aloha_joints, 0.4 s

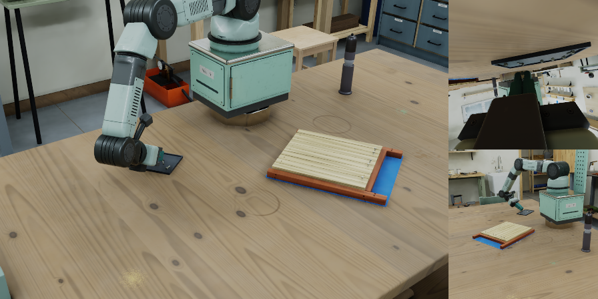R joints 71 80 11 68 -16 92 2, 141 -389 42, -46 72 -52, -84 -55 -1, 6. Camera 1258 -960 778, -71 50 -50, 58 82 0
[1.237, 1.395, 0.185, 1.181, -0.272, 1.610, 0.031, 0.06]

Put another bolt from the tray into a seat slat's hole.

[1.191, 1.164, 0.274, 1.576, -0.236, 1.252, 0.155, 0.00]
